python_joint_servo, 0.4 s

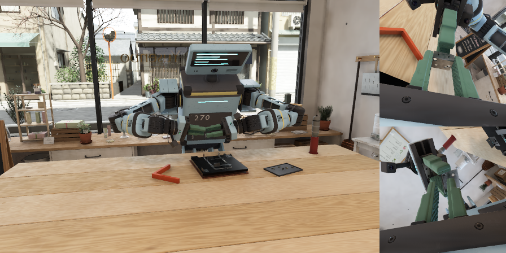R joints 92 56 -61 102 -33 57 -135, 492 -129 944, -11 98 -19, -49 -22 -84, 14. L joints 108 28 -85 99 145 -28 140, 487 -98 936, -10 -98 -17, -87 0 50, 29. Torso joints 322. Base. Camera 1575 -345 1201, -97 14 -21, 15 99 -1
right.servo_j([1.604, 0.977, -1.071, 1.788, -0.573, 0.994, -2.355])
right.gripper.move(0.014)
left.servo_j([1.878, 0.495, -1.477, 1.722, 2.529, -0.489, 2.450])
left.gripper.move(0.029)
torso.move(0.322)
base.move(0.000, 0.000, 0.000)

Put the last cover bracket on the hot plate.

right.servo_j([1.603, 0.964, -1.076, 1.798, -0.586, 0.973, -2.344])
left.servo_j([1.877, 0.495, -1.476, 1.722, 2.529, -0.489, 2.449])
left.gripper.move(0.001)
